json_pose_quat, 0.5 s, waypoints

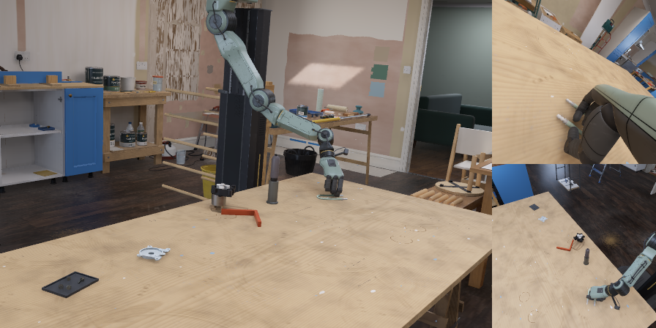R 19 640 3, 0 0 -100, 67 74 0, 4, tips 22 40 128, 24 73 130, 8 52 90, -14 48 80. Base. Camera 1992 1700 615, -77 -60 -22, -63 78 7
{"arm": {"position": [0.019, 0.640, 0.003], "rotation": [0.001, -0.360, -0.933, -0.002], "gripper": 0.004, "thumb": [0.022, 0.040, 0.128], "index": [0.024, 0.073, 0.130], "middle": [0.008, 0.052, 0.090], "ring": [-0.014, 0.048, 0.080]}, "base": [0.000, 0.000, 0.000]}

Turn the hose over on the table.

{"arm": {"position": [0.018, 0.641, -0.003], "middle": [0.008, 0.052, 0.089]}}
